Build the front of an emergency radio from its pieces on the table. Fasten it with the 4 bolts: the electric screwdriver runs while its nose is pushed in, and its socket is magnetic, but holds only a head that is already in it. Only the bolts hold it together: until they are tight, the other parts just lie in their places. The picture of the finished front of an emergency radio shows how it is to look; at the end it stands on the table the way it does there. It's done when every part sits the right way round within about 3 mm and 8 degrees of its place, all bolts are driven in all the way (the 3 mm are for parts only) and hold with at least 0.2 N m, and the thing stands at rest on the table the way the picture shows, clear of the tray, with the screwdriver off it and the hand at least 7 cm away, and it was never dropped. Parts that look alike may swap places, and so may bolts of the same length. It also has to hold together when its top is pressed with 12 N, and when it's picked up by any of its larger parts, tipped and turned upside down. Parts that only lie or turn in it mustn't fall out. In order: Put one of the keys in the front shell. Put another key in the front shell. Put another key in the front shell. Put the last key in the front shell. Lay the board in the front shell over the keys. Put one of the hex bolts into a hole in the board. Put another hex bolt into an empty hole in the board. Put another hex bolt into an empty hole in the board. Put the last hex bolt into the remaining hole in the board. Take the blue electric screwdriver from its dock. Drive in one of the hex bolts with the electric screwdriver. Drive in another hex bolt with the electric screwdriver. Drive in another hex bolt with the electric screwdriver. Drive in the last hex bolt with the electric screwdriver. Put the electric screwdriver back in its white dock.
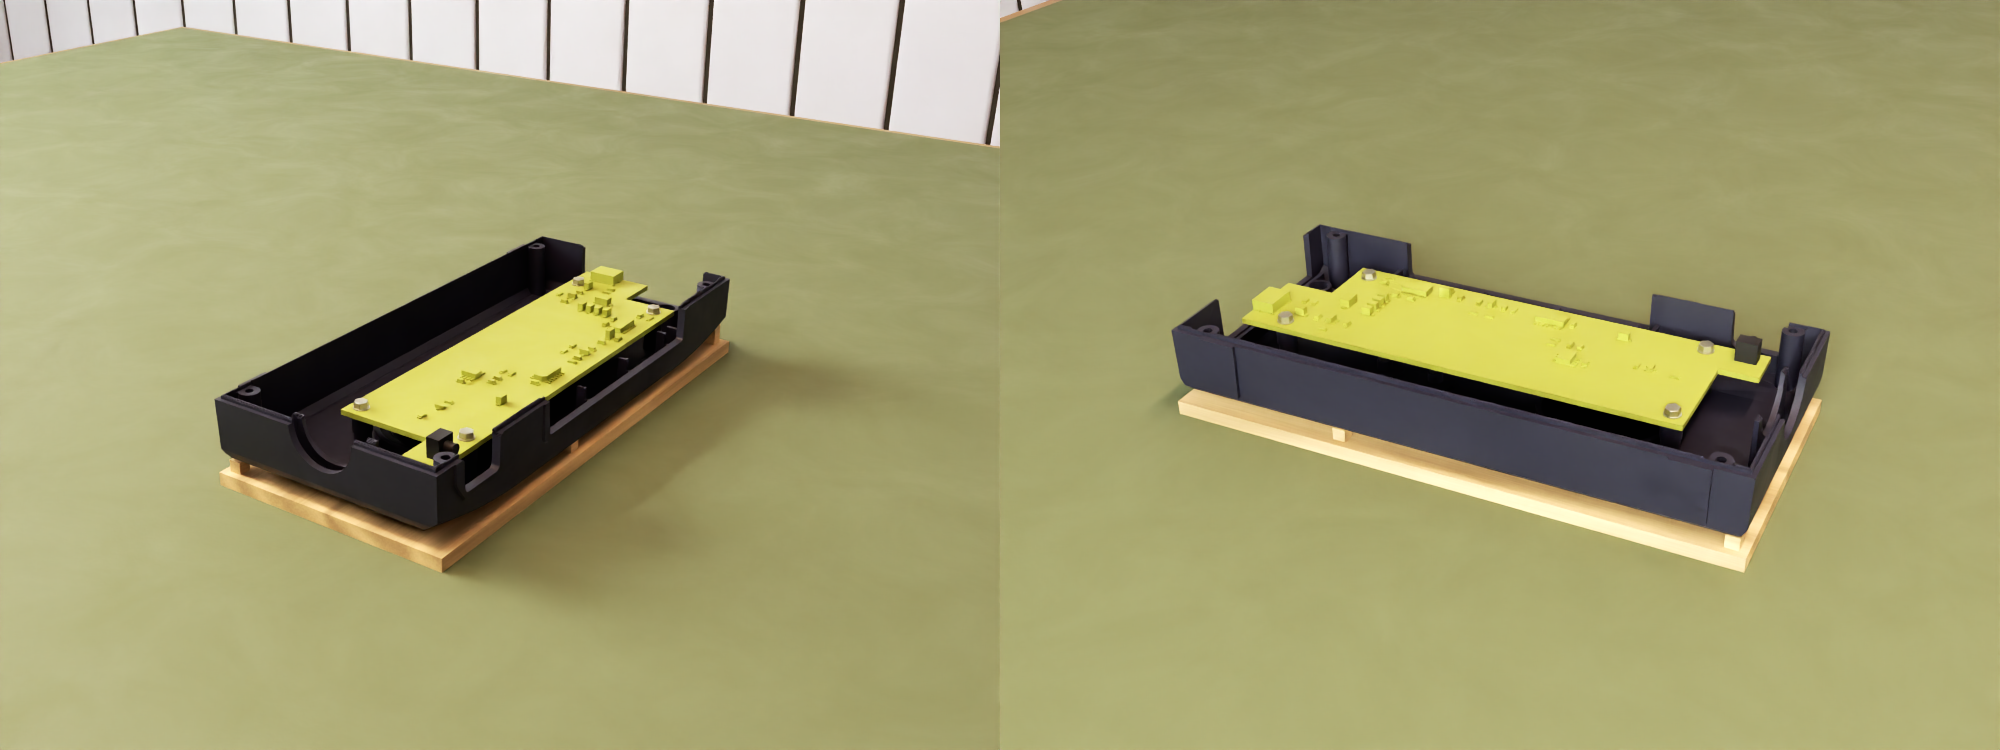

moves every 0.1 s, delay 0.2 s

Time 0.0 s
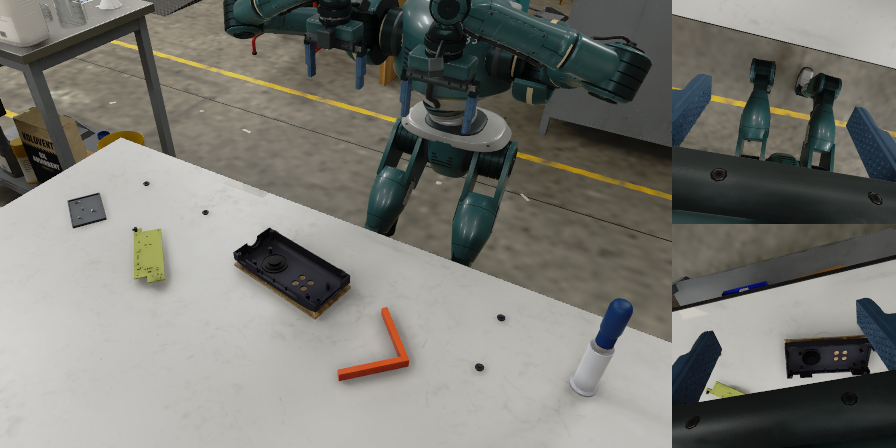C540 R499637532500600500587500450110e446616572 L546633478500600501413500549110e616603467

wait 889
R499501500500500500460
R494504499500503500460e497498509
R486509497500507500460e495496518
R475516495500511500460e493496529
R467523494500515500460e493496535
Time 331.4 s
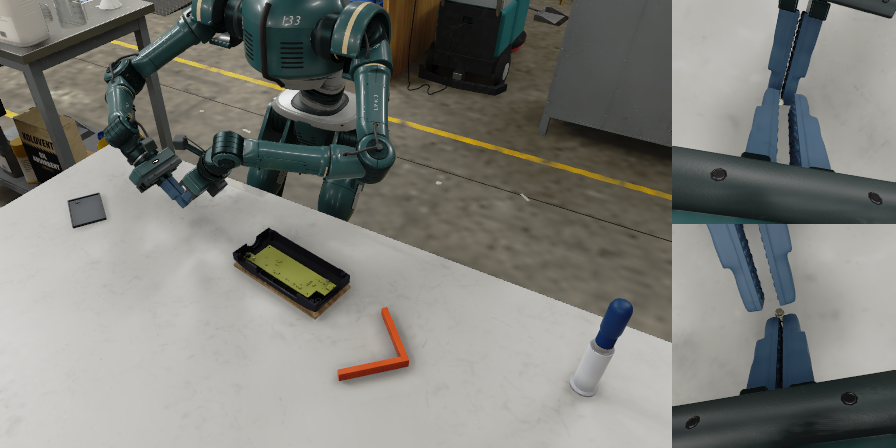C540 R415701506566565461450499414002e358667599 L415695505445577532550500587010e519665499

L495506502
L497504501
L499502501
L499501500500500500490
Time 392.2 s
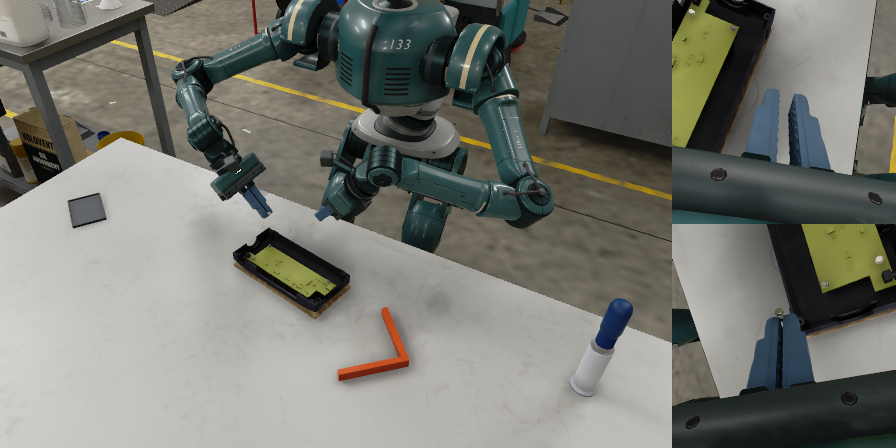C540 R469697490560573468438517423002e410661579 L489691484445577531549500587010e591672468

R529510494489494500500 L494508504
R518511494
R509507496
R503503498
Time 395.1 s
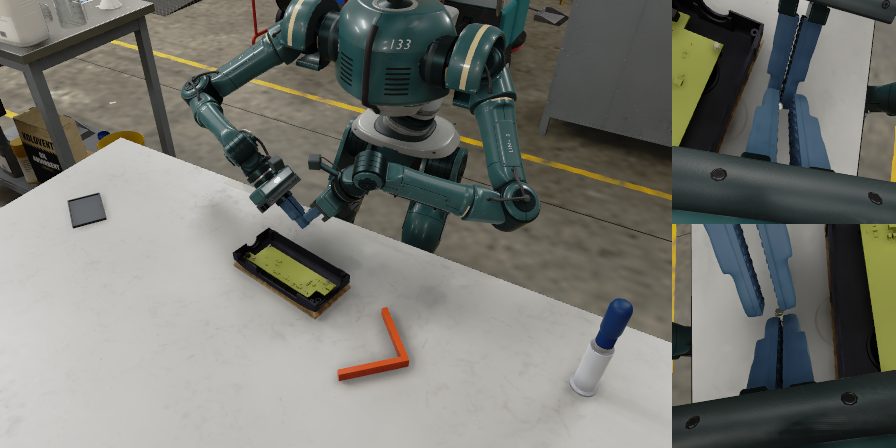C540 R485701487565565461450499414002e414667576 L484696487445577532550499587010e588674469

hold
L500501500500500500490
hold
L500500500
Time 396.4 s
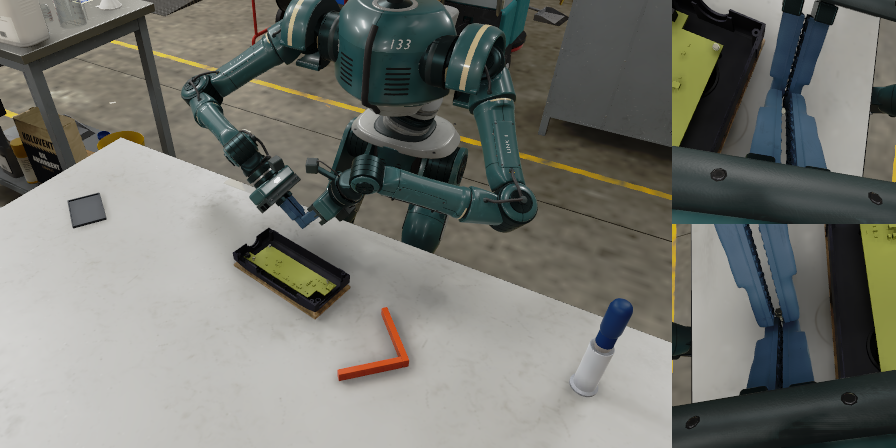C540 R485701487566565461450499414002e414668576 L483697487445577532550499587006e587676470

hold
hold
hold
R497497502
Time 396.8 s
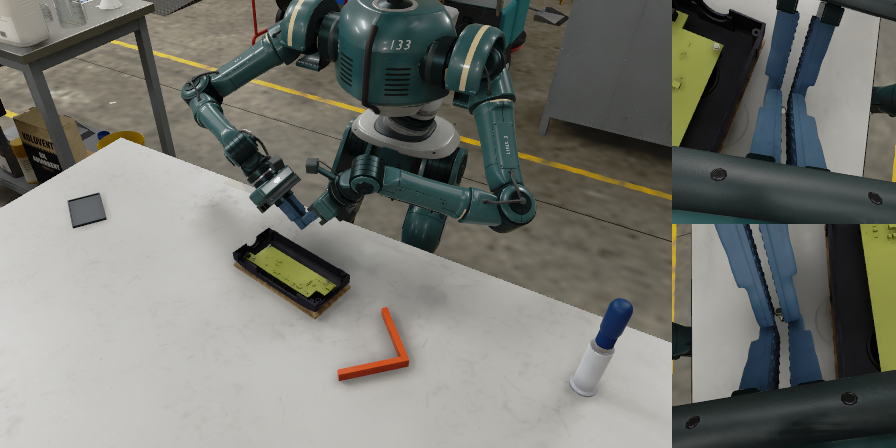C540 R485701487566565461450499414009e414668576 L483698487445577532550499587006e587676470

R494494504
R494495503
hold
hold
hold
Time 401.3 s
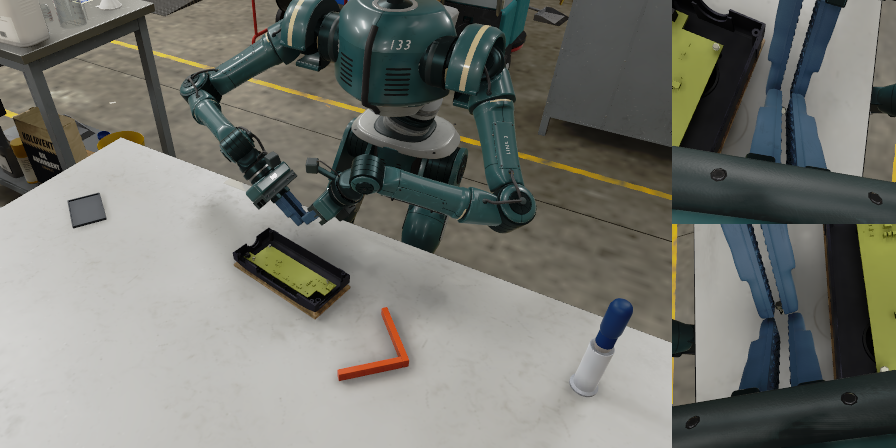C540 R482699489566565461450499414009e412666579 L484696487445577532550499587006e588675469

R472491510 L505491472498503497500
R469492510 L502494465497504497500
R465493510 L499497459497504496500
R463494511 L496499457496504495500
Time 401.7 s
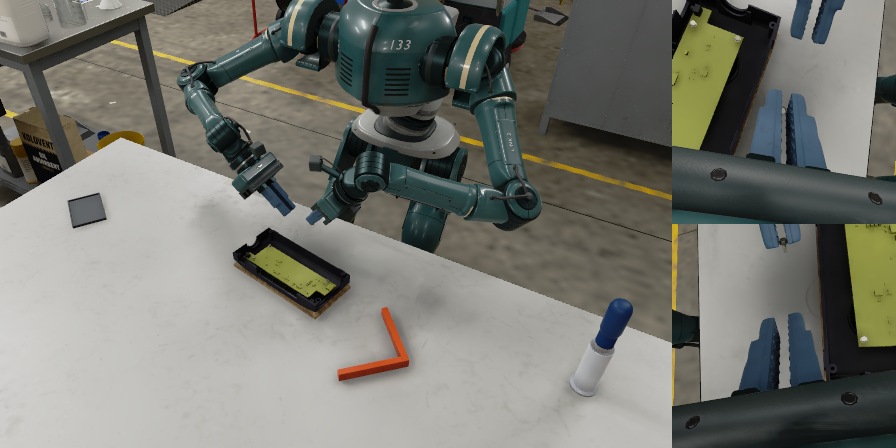C540 R472695493565565461449498414009e410661586 L487692477448579532552500585006e587670466

R460495512 L495502456496505495500
R458496513 L494505457496505495500
R455496513 L495510460496504495500
R453497514 L497514465496504496500
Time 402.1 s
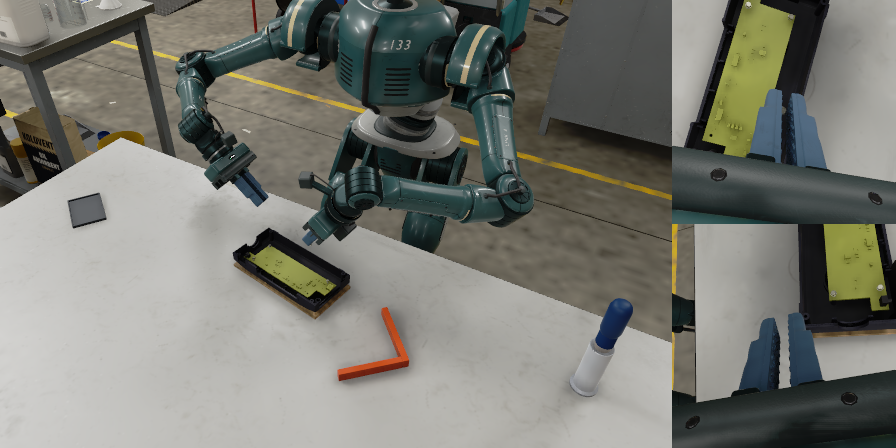C540 R456692498565564461449498414009e408657595 L485692459456584532559500581006e578664462

R456497513 L498518475497503497500
R461497511 L498522485
R471499508 L499521492
R480500505 L501517497
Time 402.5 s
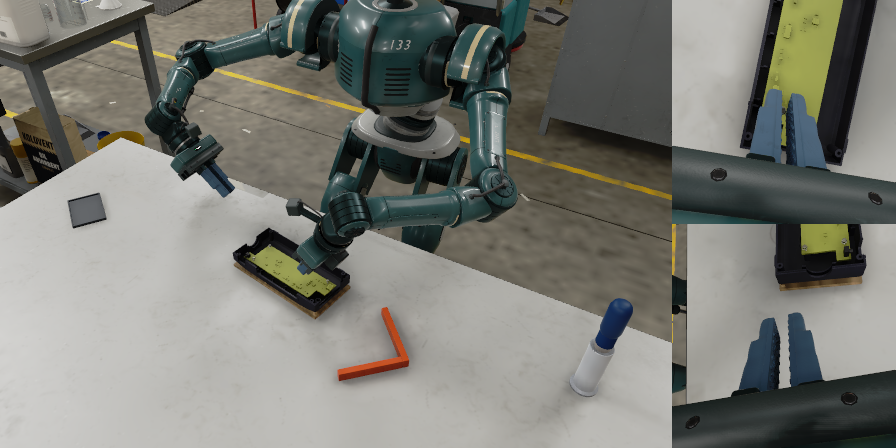C540 R437691504566564460450498414009e407654601 L484699446462587530563500578006e571662462

R489500503 L501510499
hold
L500501500
hold
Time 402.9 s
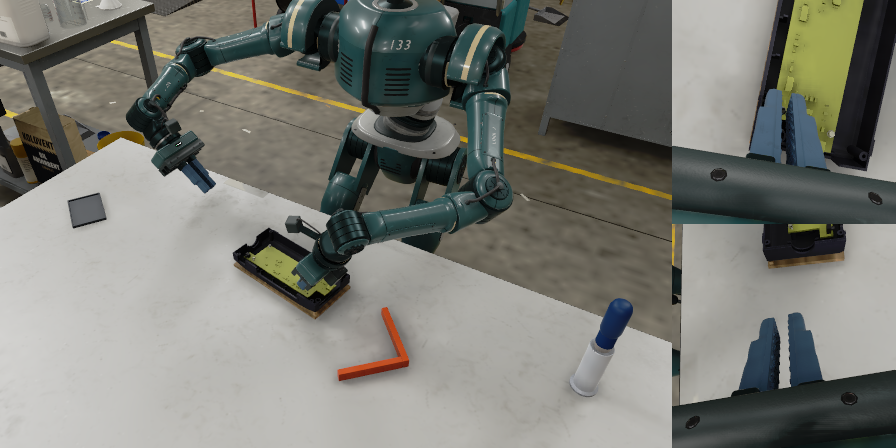C540 R429690506566564461450499414009e407653601 L484705444462588530563501578006e571664463

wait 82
L500502500
L501506500499500502500
L502507500499500503500
hold
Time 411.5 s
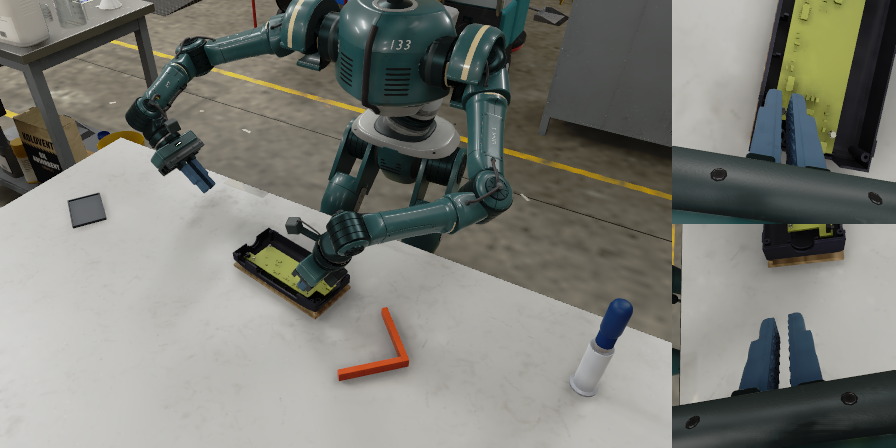C540 R429690506566564461450499414009e407653601 L484706445461587529563502578006e572664463

hold
hold
hold
hold
hold
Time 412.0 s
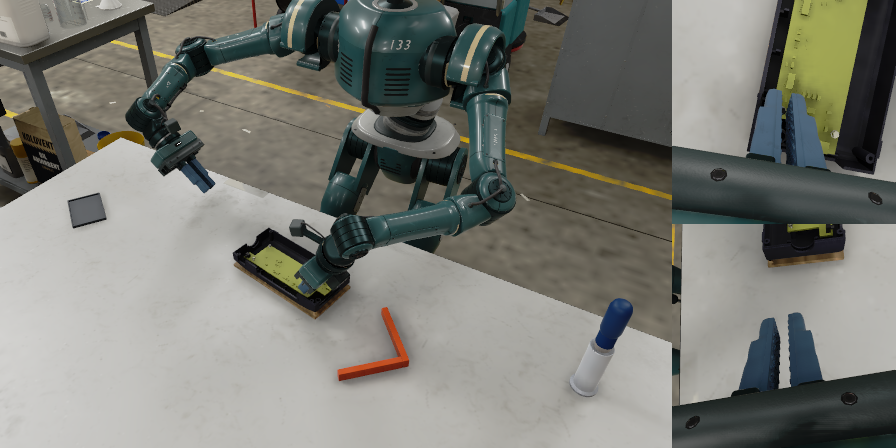C540 R429690506566564461450499414009e407653601 L484707444460587529563503578006e573665463

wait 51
L500501500
L500502500
hold
L500502500
L500502500
L500502500
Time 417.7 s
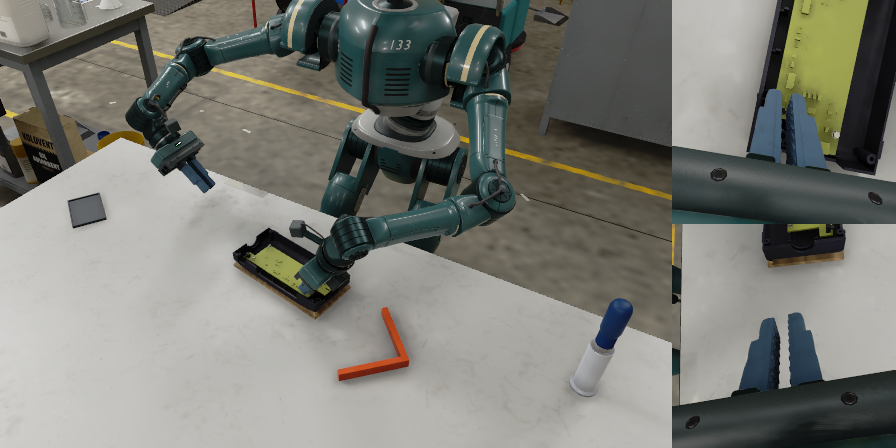C540 R429690506566564461450499414009e407653601 L484707444460587529563503578006e573665463

hold
L500502500
L500503500
hold
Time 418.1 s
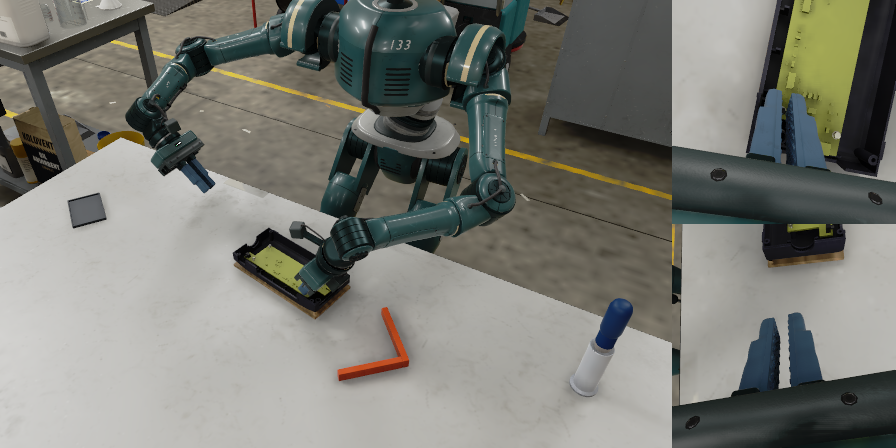C540 R429690506566564461450499414009e407653601 L484708444460587529563503578006e573666463

L500501500
hold
hold
hold
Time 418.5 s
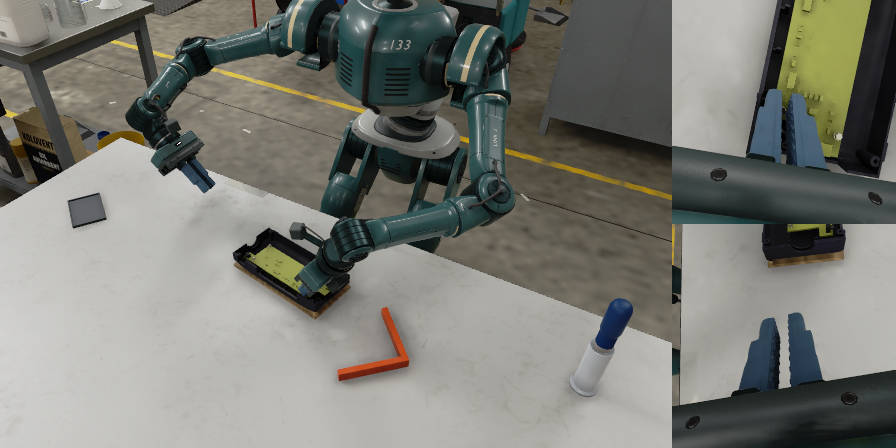C540 R429690506566564461450499414009e407653601 L484709444460587529563503578006e573666464

Le501495498
hold
hold
hold
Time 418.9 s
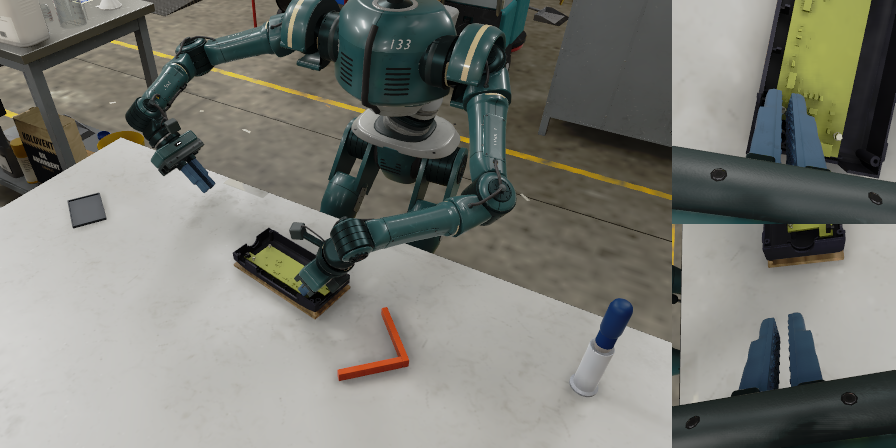C540 R429690506566564461450498414009e407653601 L484709444460587529563503578006e573665463

hold
hold
hold
hold
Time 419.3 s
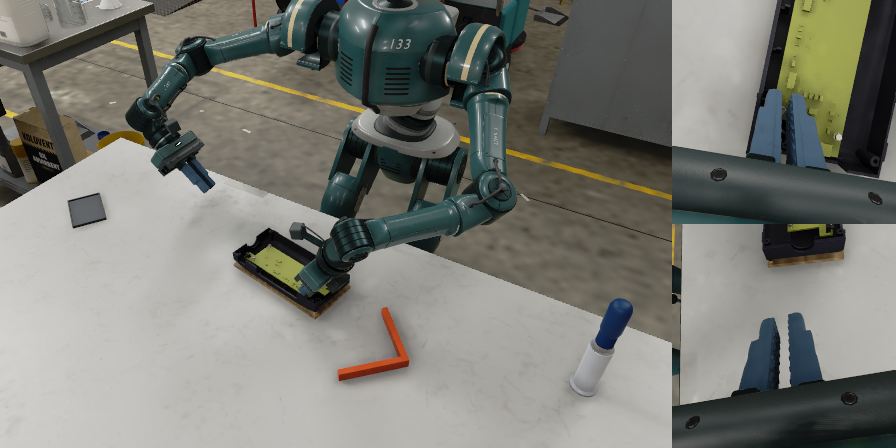C540 R429690506566564461450499414009e407653601 L484709444460587529563503578006e573665463

hold
hold
hold
hold
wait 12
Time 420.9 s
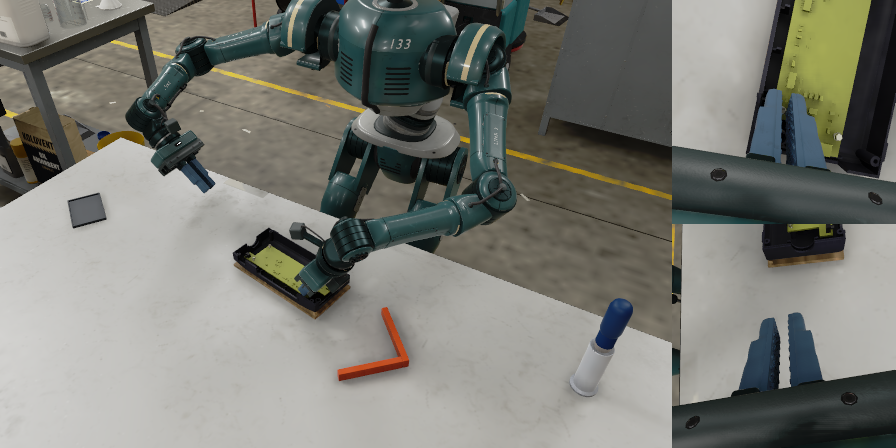C540 R429690506566564461450499414009e407653601 L484709444460587529563503578006e573665463

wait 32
L500501500500500500514
L500501500500500500504
hold
hold
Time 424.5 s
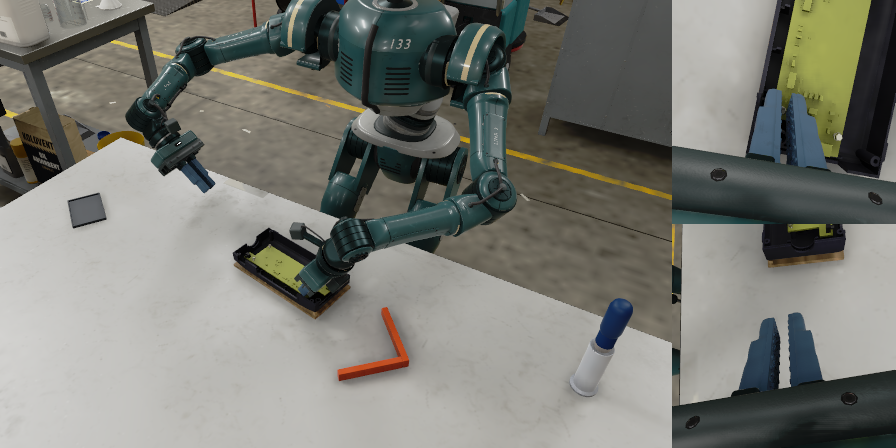C540 R429690506566564461450499414009e407653601 L484709444460587529563503578013e573665463

L500499500
L500495500
L500490500
L500487500
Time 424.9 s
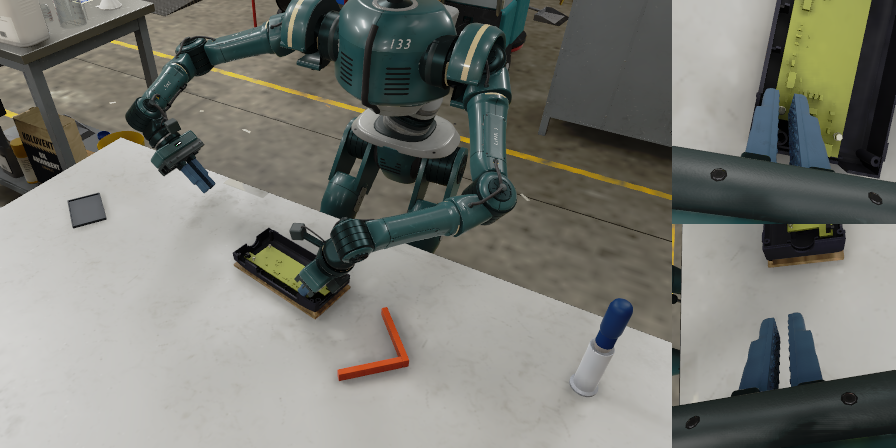C540 R429690506566564461450499414009e407653601 L484708444460587529563503578010e573664463

L501486500500500500540
L504484498500499499540
L510483497500498498540
L516483494500497497500
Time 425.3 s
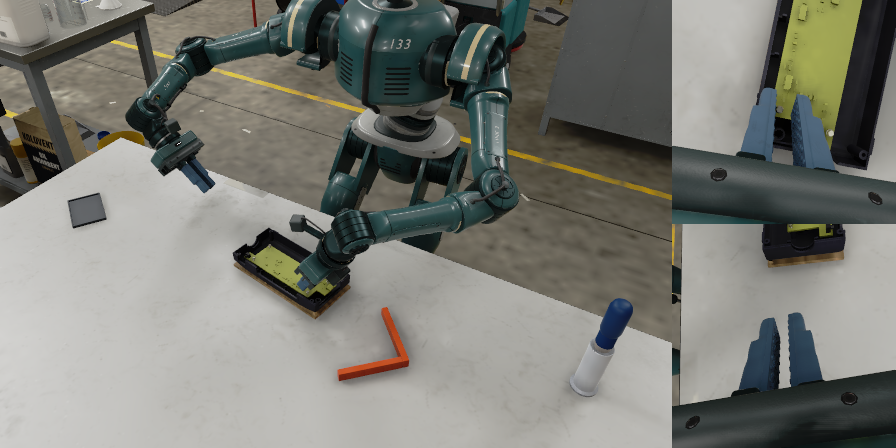C540 R429690506566564461450499414009e407653601 L485702444460587529562503578023e574662462

L521483491501496497500
L527481488501495496500
L531482487501494495500
L536481485500493494500
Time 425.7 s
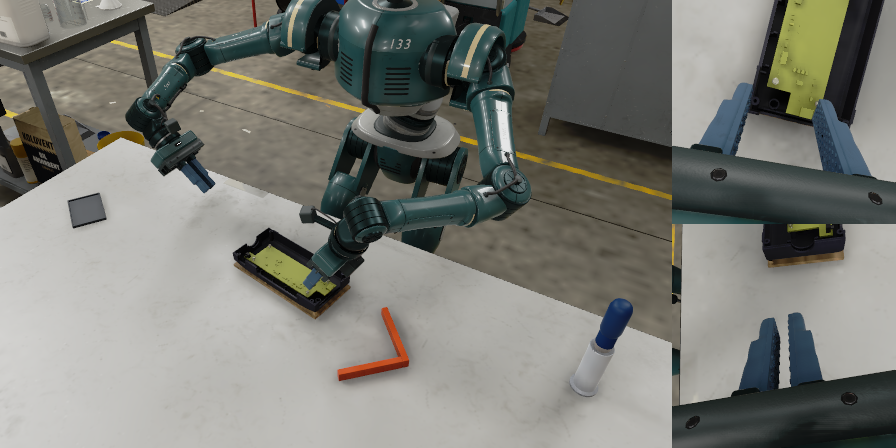C540 R429690506566564461450499414009e407653601 L494695441462589527557499582054e580658460

L541481483500493494500
L544482483500492493500
L548483482501491493500
L550482482500490493500
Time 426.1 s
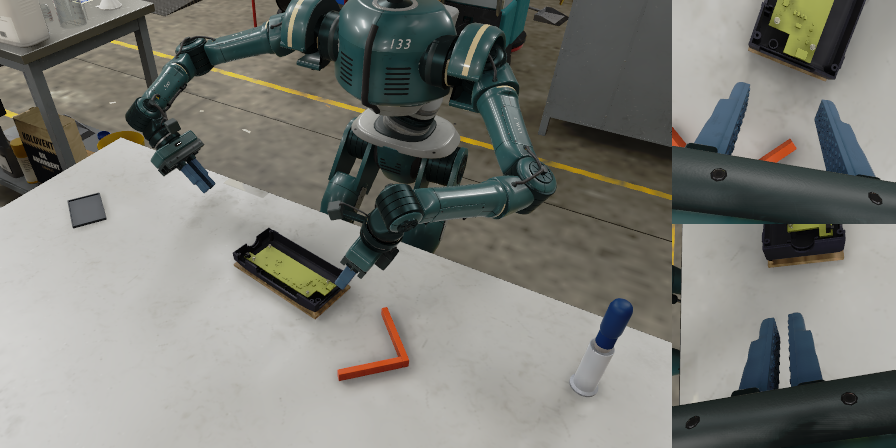C540 R429690506566564461450499414009e407653601 L510687433468592523548495588054e591653459

L550482482500490493500
L549483482500490493500
L549483482500490493500
L548484482499490493500
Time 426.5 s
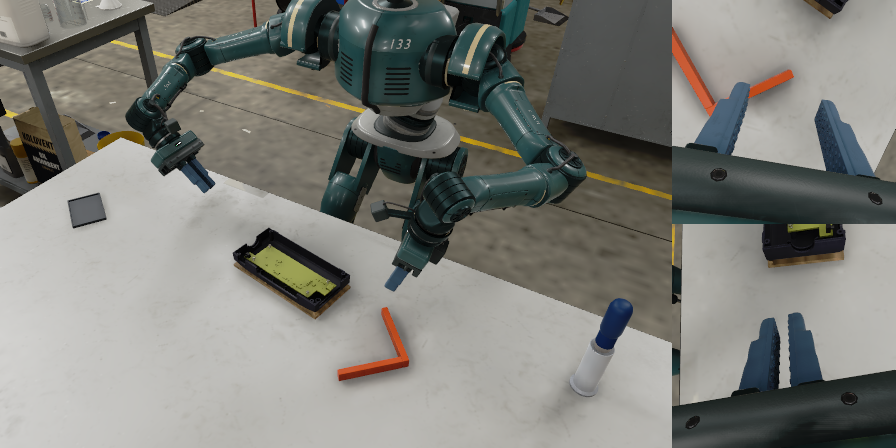C540 R429690506566564461450499414009e407653601 L532679425474595519533491594054e603647460

L549484481499490493500
L549484481499490493500
L549483481499490493500e516483505
L549482481498490493500
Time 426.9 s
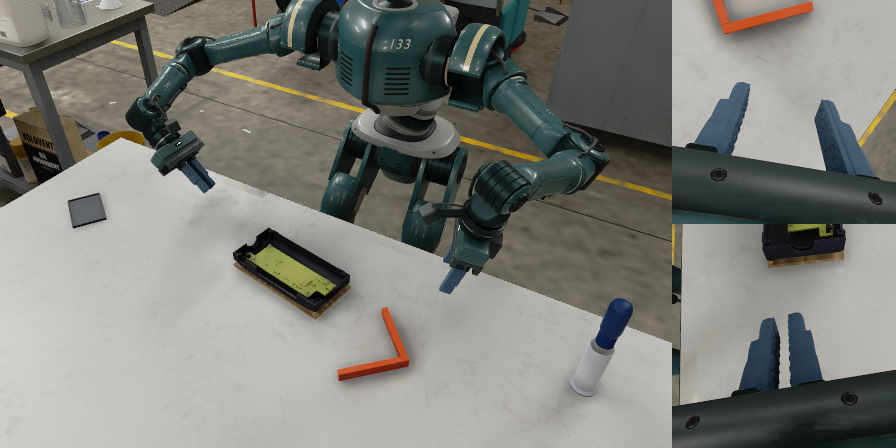C540 R429690506566564461450499414009e407653601 L553672417481597514518490598054e611642463

L549481480498489494500
L549482480498489494500e511482504
L549482481498489494500
L548482482497490494500
